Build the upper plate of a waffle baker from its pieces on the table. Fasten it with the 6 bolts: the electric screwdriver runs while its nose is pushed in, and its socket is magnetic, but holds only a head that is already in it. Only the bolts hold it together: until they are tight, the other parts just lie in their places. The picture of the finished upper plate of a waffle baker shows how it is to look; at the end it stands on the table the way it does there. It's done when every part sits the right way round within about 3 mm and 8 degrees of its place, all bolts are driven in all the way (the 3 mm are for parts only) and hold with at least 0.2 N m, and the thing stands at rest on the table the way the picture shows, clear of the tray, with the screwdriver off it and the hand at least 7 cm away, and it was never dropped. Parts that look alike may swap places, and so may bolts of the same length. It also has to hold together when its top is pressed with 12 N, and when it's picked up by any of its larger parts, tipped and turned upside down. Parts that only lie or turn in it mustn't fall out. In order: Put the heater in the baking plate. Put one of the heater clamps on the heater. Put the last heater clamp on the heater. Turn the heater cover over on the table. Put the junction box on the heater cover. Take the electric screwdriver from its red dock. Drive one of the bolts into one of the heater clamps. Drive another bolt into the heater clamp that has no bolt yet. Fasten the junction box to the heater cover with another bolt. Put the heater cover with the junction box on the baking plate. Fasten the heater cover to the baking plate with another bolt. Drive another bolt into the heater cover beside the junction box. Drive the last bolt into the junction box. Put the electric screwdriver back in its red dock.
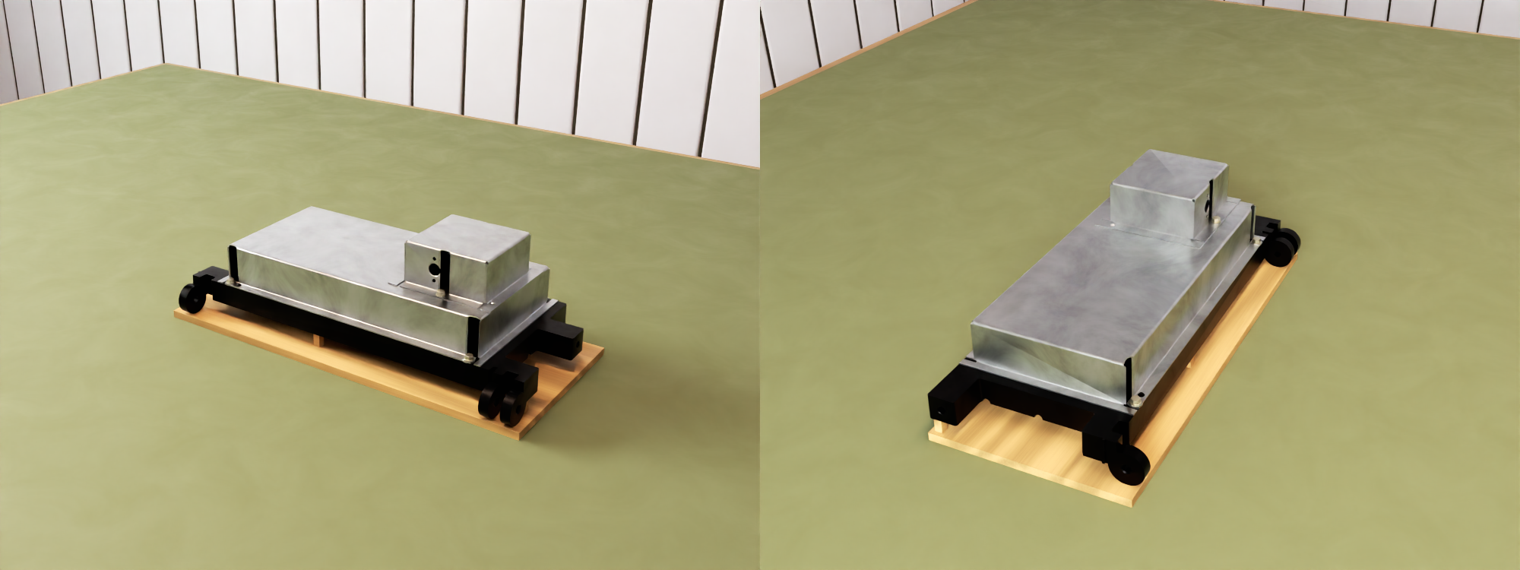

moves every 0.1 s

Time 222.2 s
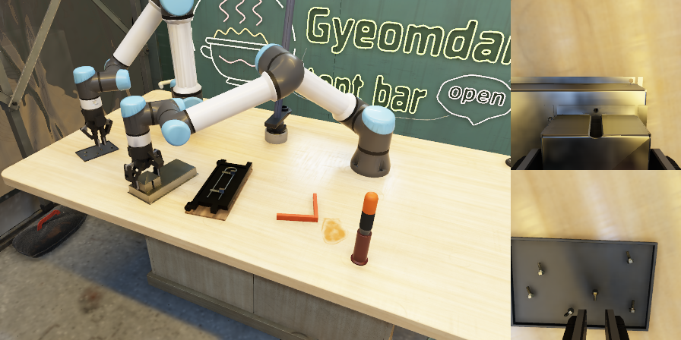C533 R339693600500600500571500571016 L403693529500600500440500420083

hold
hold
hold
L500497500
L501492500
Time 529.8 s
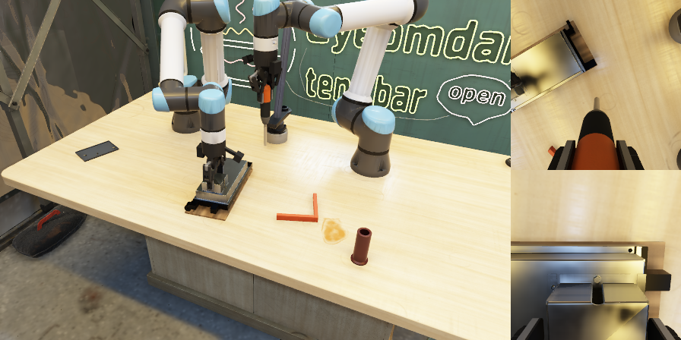C533 R464683515498600500472499404082 L506624552500600500571500570035

R492478506 L499499500
R482484513 L496499501500501500500
R472492521500501500460 L491499503500502500500
R465500526500501500460 L483498506500504500500
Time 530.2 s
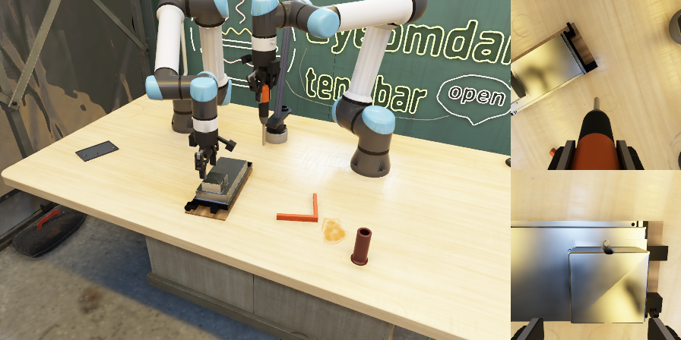C533 R457675520498600499472499404082 L504624553500600500572500569035

R463504528501501500460 L475497508500506500500
R461505530501501500460 L468497511500507500500
R459504532500501500474 L464497513500507500500
R460503531 L464498511500508501500
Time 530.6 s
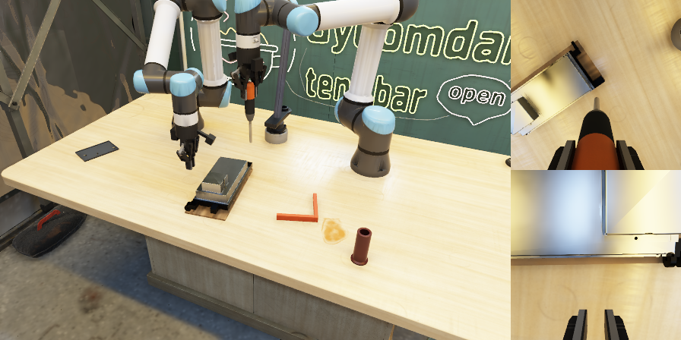C533 R439677534499600499470499404016 L490623557501600500579499562035

R461504530501501500500 L464498510501508501500
R461505531 L463498511501508501500
R461505532501501501500 L462499512500508501500
R463504531501501501500 L463498511500508501500
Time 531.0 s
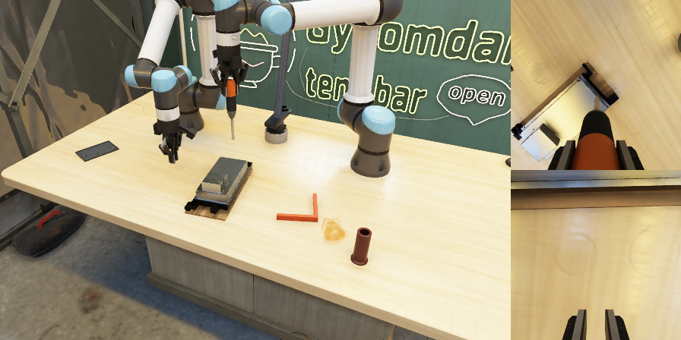C533 R425679545500600499470499405016 L476623561500600501585499553035

R463504531 L463497511500509501500
R462504530501501500500 L463498511500508501500
R461504530 L463500511500508500500
R460505532501501501500 L462501511501508500500
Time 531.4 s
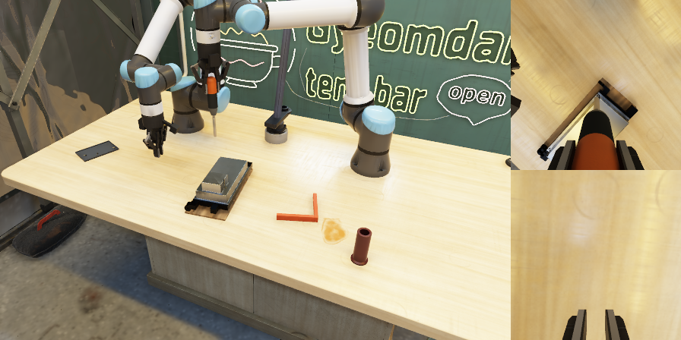C533 R406681561500600500468500405016 L458623567500600500591500540035

R461506533 L462500511501508501500
R461506533501501501500 L464498512500508501500
R460506533 L464497512500508501500
R461505532501501500500 L464497510500508501500
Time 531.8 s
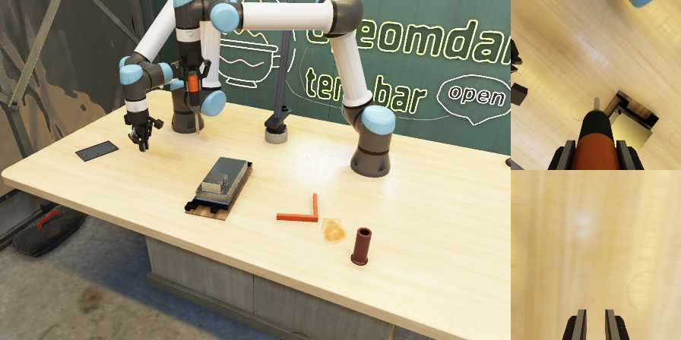C533 R389683575500600500467500406016 L442622572500600500596500529035

R460505532 L464498510500508500500
R459504531501501501500 L465498511500508500500
R459503531501502501500 L466499511500508501500
R459502530 L470500509500507501500
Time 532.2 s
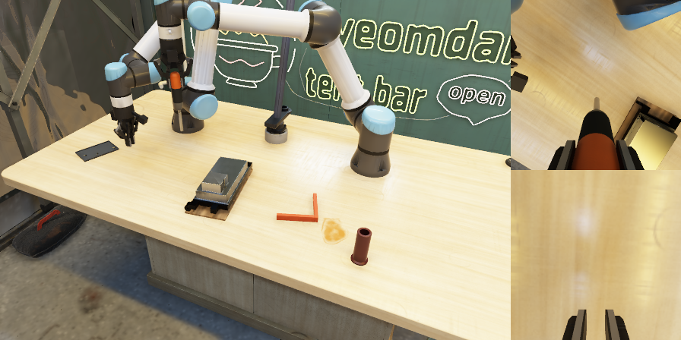C533 R372685589500600500465500406016 L426622577499600500599500517035

R460502528 L477500506501505500500
R460503529501501501500 L486499504
R463504528 L494499502500501501500
R469507524
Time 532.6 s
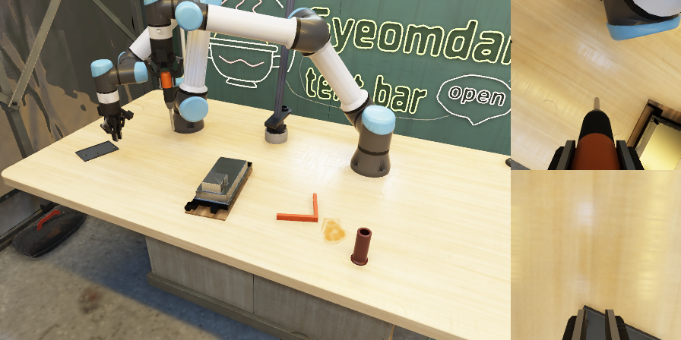C533 R355686602500600500464500407016 L419622579499600501599501512035

R477508518
R486507510
R492505504
R497503501
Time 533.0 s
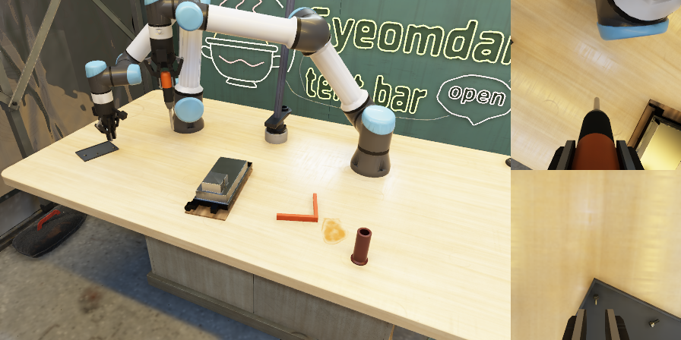C533 R348690607500600500464500407016 L419622579499600501599501512035

R500501500500501500500
hold
hold
hold
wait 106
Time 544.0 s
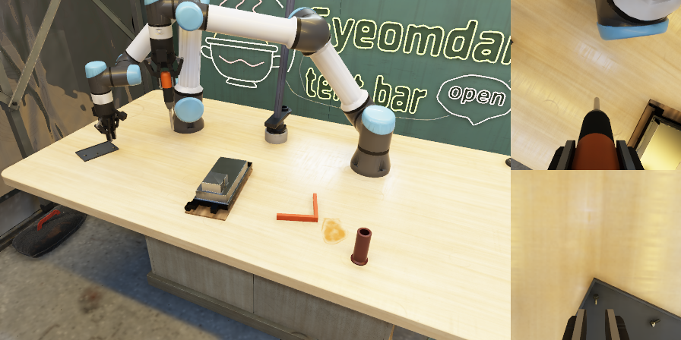C533 R348690607500600500463500407016 L419622579499600501599501512035

R500502500500500500484
R500504500
R500508500
R500513500
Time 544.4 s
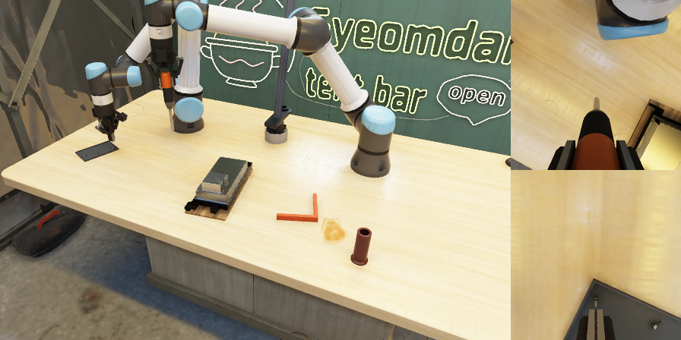C533 R348692607500600500463500407000 L419622579499600501599501512035

R501515500
R500512500500500501500
R499507500
R499504500
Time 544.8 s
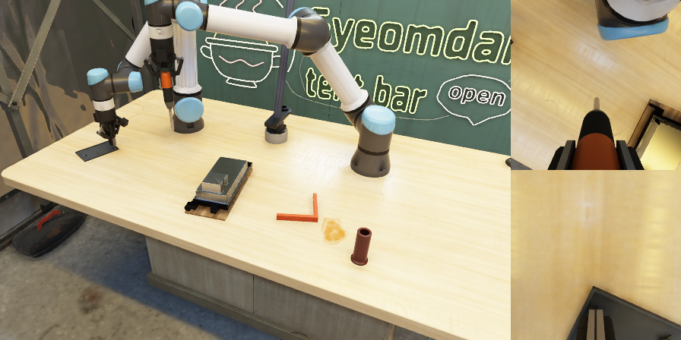C533 R348697607500600501463500407000 L419622579499600501599501512035

hold
hold
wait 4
R500501500
hold
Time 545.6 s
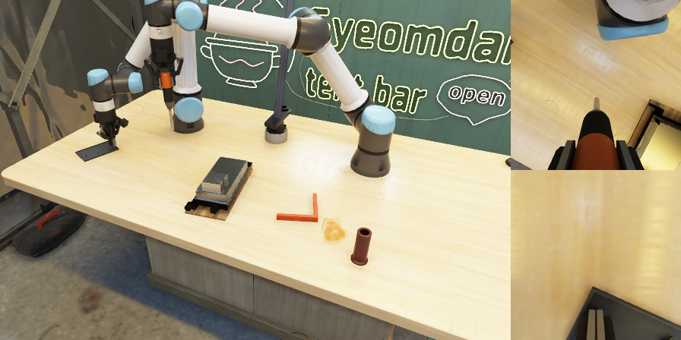C533 R348697607499600500463500407000 L419622579499600501599501512035

hold
R500501501
R498501501
R496501501
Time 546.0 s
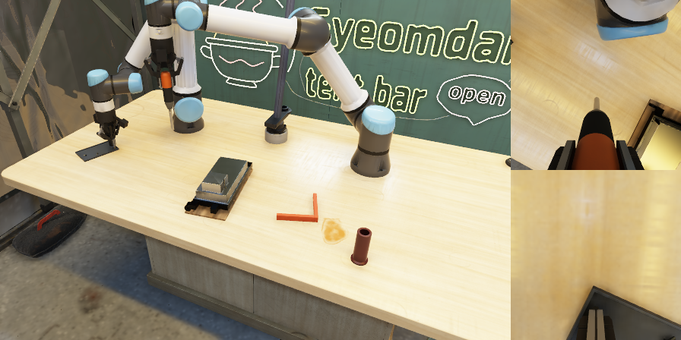C533 R348698607499600500463500407000 L419622579499600501599501512035

R494501501
R493501502
R492501502
R492501502
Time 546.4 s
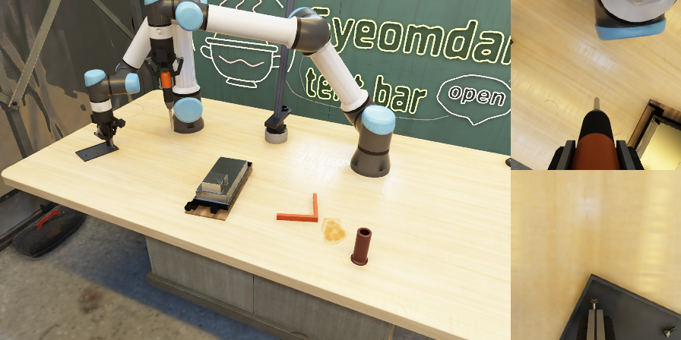C533 R344698608500600500463500407000 L419622579499600501599501512035

R492500502
R494500502
R496501501
R498501501
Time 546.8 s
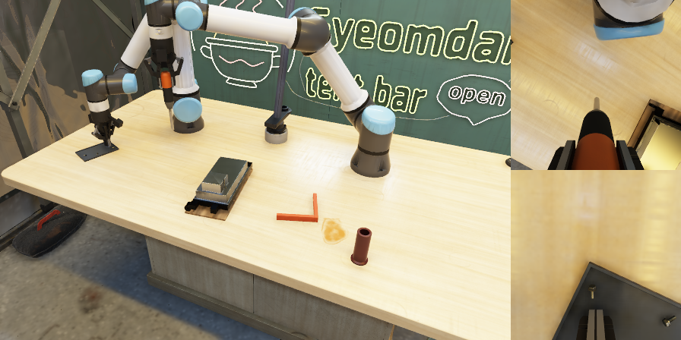C533 R342698608500600500463500407000 L419622579499600501599501512035

hold
hold
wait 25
R499499500
R498495500500500500516
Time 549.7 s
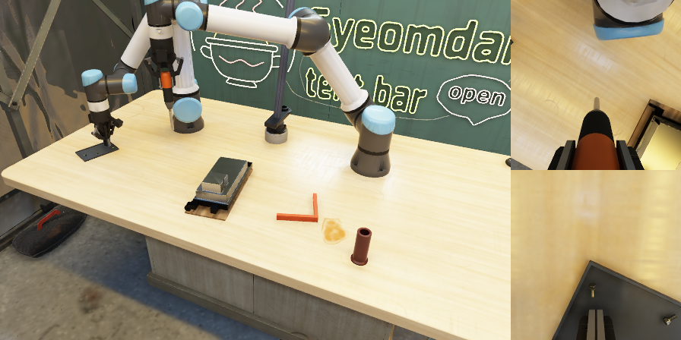C533 R342698609499600501463500407000 L419622579499600501599501512035

R497489501
R496486502
R495487502
R496492501
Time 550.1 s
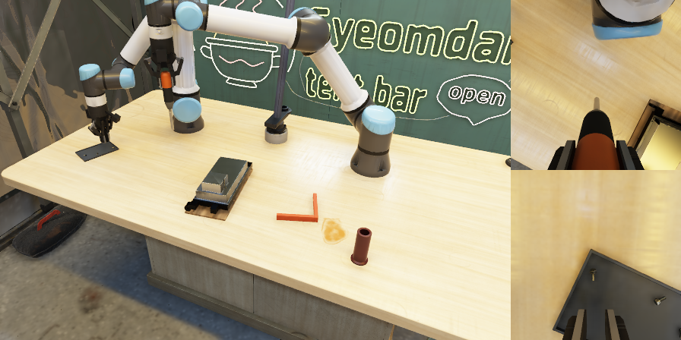C533 R340693609499600500463500407016 L419622579499600501599501512035

R498498501
R499501500
hold
hold
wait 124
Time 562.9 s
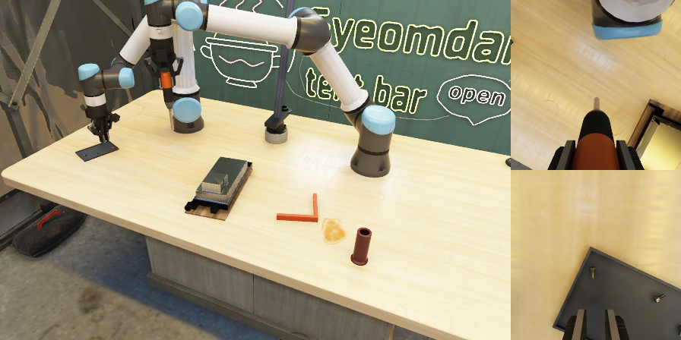C533 R340693609499600501463500407016 L419622579499600501599501512035

R501501500499500500484
R502501500
R505502499
R512504497
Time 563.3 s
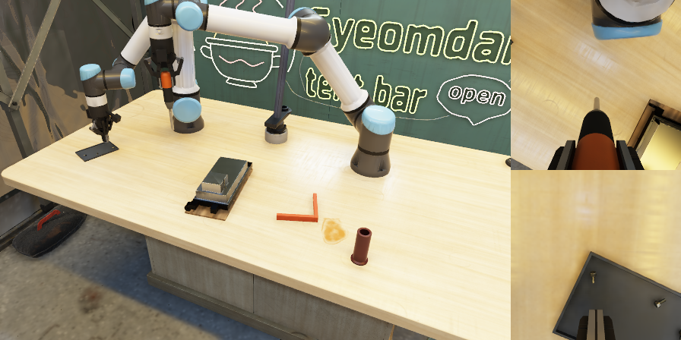C533 R341693609499600500463499407000 L419622579499600501599501512035

R517506495
R516506495500500499500
R511506497
R506506499
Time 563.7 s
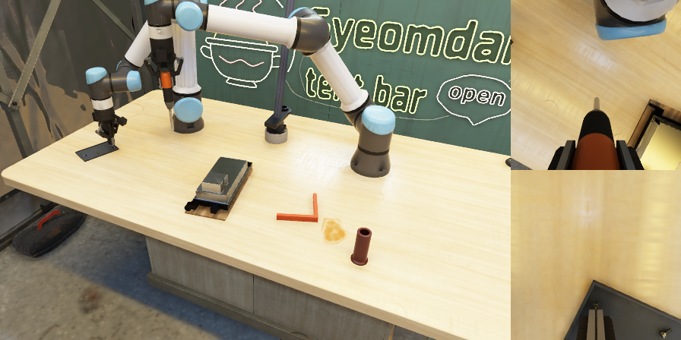C533 R347696607500600500463500407000 L419622579499600501599501512035

R502505500
R501503500
R501501500
hold
hold
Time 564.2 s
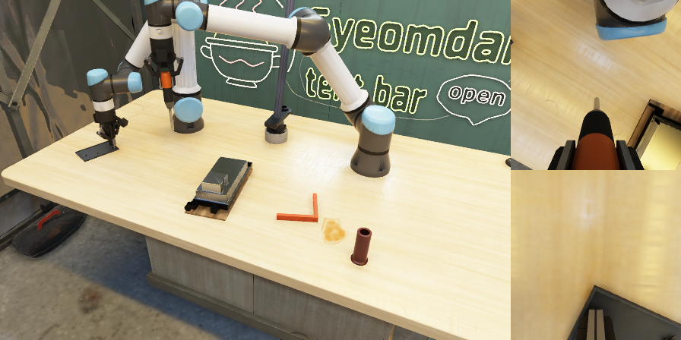C533 R348697607500600500463500407000 L419622579499600501599501512035

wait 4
R500501500
hold
R500501500
R498501501
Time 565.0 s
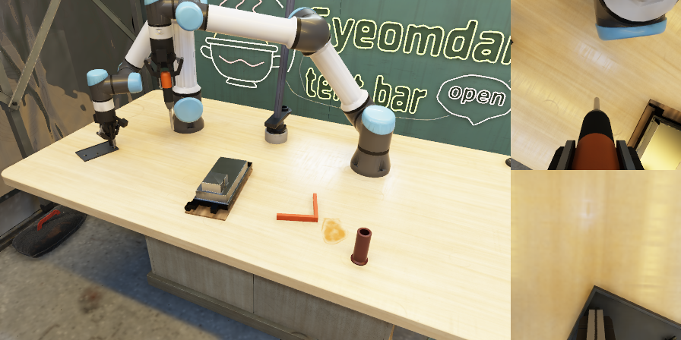C533 R348698607500600500463500407000 L419622579499600501599501512035

R497501501
R495501502
R493501503
R492501503
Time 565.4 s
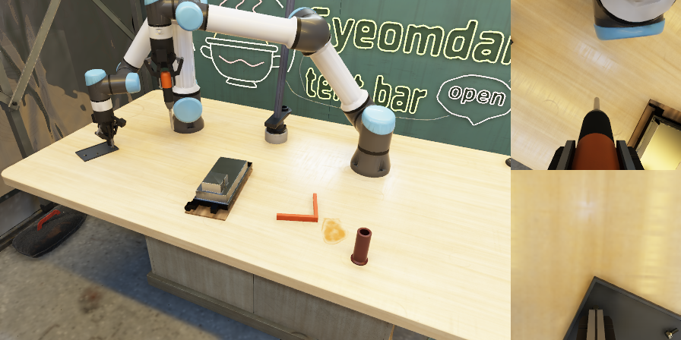C533 R345698608500600499463500407000 L419622579499600501599501512035

R492501503
R493501503
R493501502
R495501502
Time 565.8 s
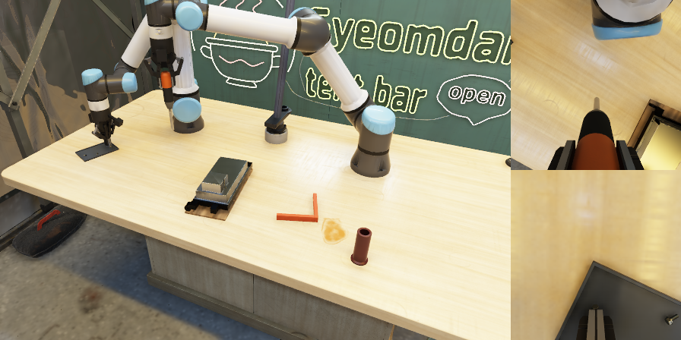C533 R342698609500600500463500407000 L419622579499600501599501512035

hold
R499501500
hold
hold
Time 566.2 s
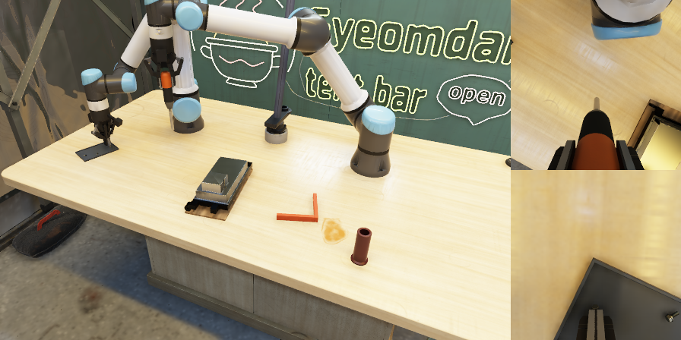C533 R342698609500600500463500407000 L419622579499600501599501512035

hold
hold
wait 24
R500500500
R500499501
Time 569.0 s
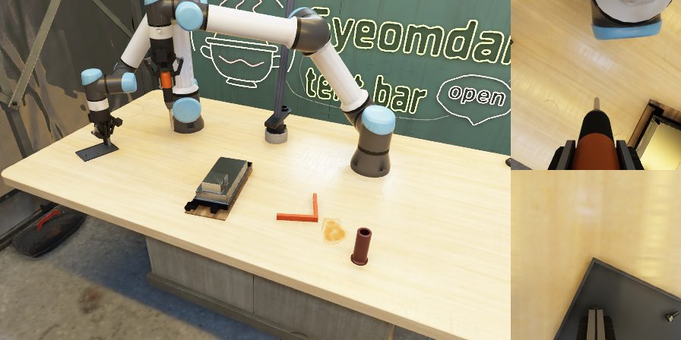C533 R342698609500600500463500407000 L419622579499600501599501512035

R500495501500500500514
R498489500500500500516
R496486500
R494488501501500501500
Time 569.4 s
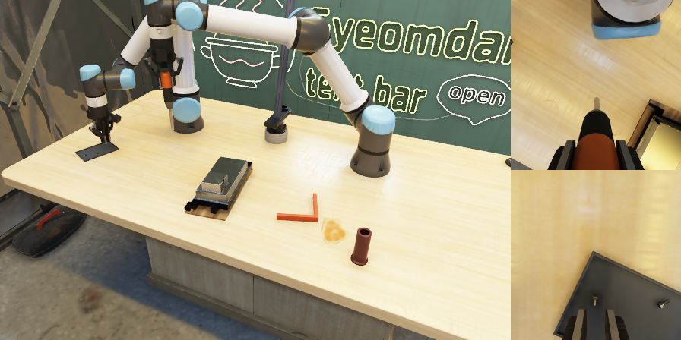C533 R341694610500600500463500407016 L419622579499600501599501512035

R495493502
R497499501
R499502500
hold
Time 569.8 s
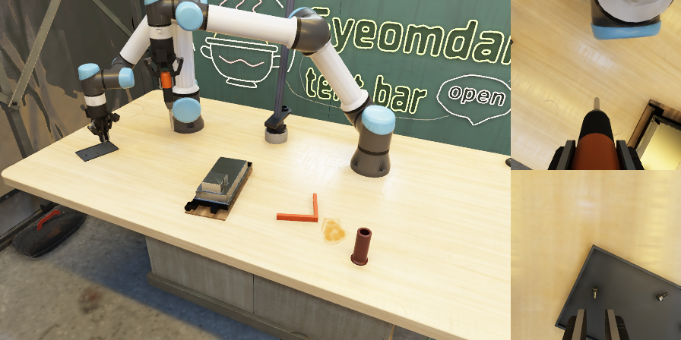C533 R339693610500600500463500407016 L419622579499600501599501512035

hold
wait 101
R500501500500500500495
R501503501500501500500
R502508501500503500500
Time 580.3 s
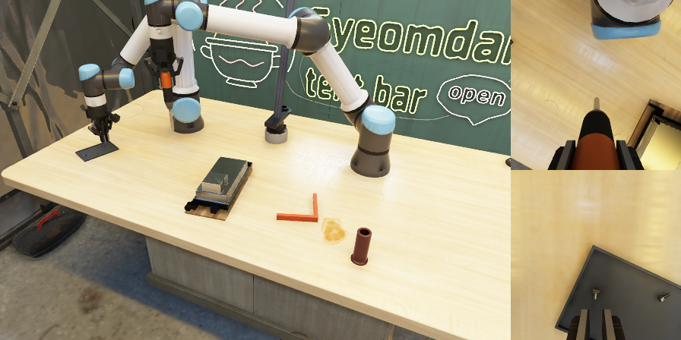C533 R340694610499600500462500408011 L419622579499600501599501512035

R502513500499505500500
R502514500499504500500
R502510500500502500500
R501506500
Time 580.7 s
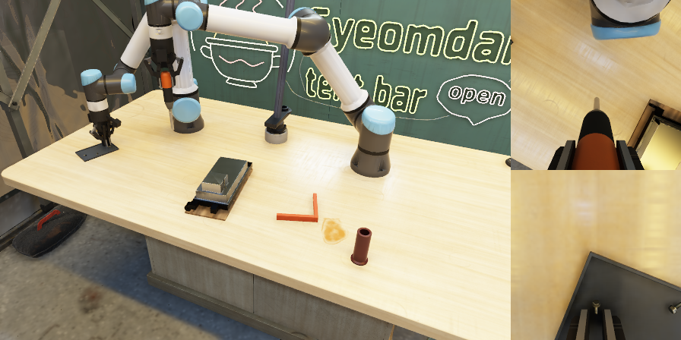C533 R340699610500600500458500409011 L419622579499600501599501512035

R501504501500501500500
R501504501
hold
hold
R500502500500500500495
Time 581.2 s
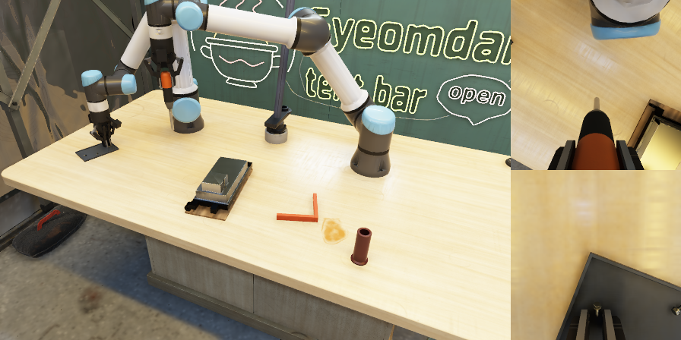C533 R341700610500600500457500410011 L419622579499600501599501512035

R500502500500500500495
R500502500500500500495
hold
hold
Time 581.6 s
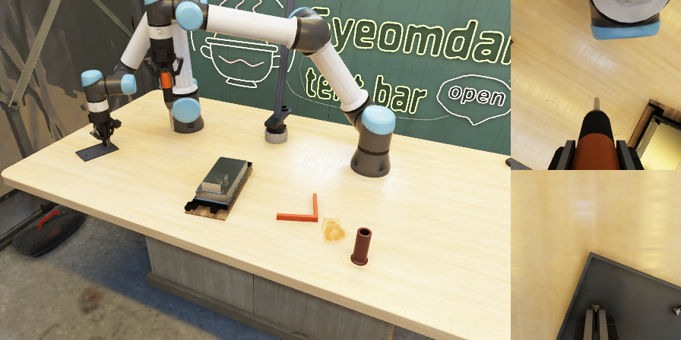C533 R340700610500600500457500410001 L419622579499600501599501512035

hold
hold
hold
hold
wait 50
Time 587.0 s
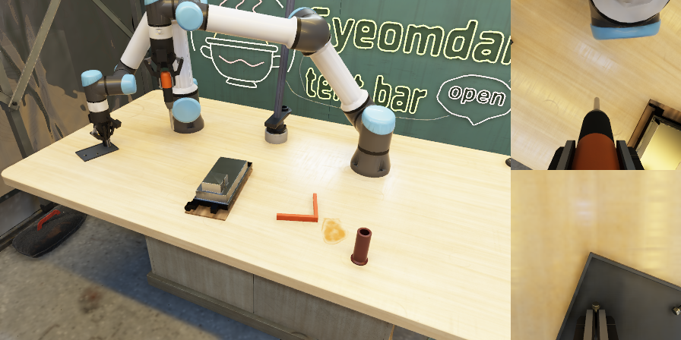C533 R340700610500600500457500410001 L419622579499600501599501512035

hold
hold
hold
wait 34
R500500500 L500498500500501500500
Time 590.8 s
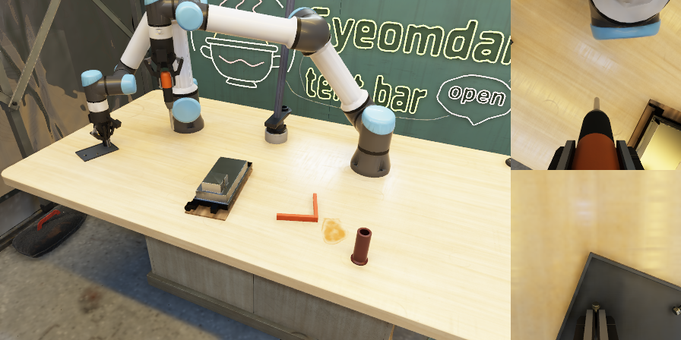C533 R340700610500600500457500410001 L419622579499600501599501512035

R502496499 L501498500500502500500
R506489498500499498500 L501498500500503500500
R512484495499498494500 L500498500500504500500
R523483489499496488500 L500499500500504500500
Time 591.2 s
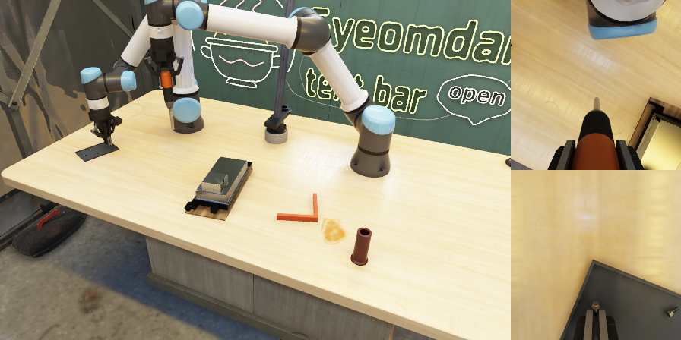C533 R343696609504600499458501409001 L420621579499600501600501507035

R534486484498495482500 L500499500500503500500
R543489482497495478500
R547492481496494475500
R549493481495494475500
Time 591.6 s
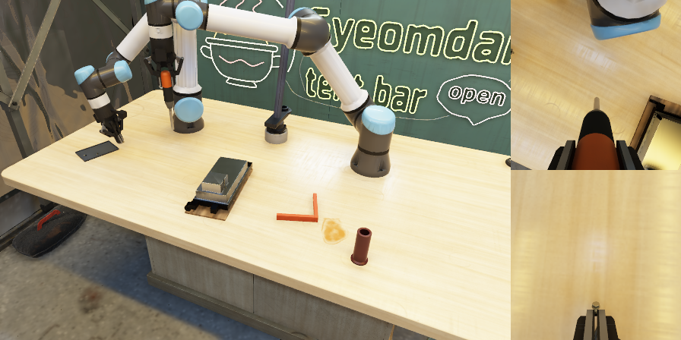C533 R360691602532595497467508406001 L420621579499600501600501505035

R550491481495494474500
R549489480494494474500
R549488479493495474500
R548487478493496475500
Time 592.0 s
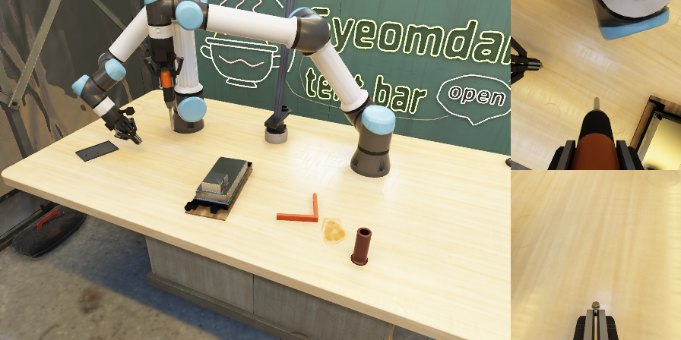C533 R382687593564577494479510403001 L420621579499600501600501505035

R547487478493496474500
R546488479492496474500
R544489480492497475500
R544489480492498475500
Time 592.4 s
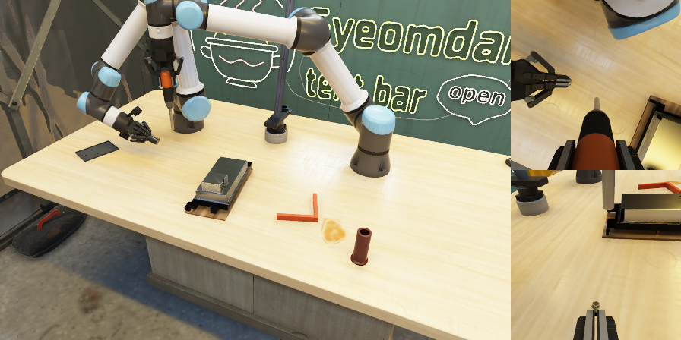C533 R402682584587548493488506401001 L420621579499600501600501505035

R540491483493499478500
R529494488494500484500
R517497493496500490500
hold
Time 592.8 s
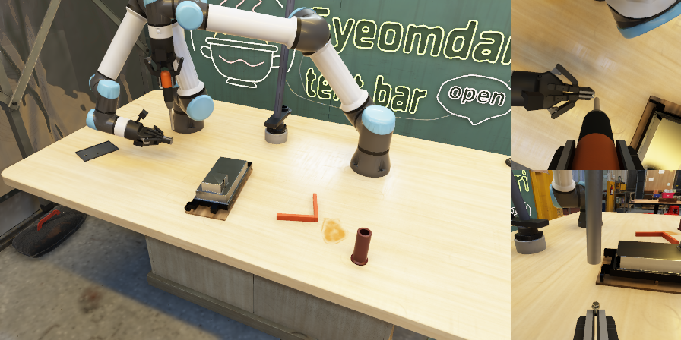C533 R415679579596526491491500400001 L420621579499600501600501505035

R501499499500500498500
hold
hold
hold
hold
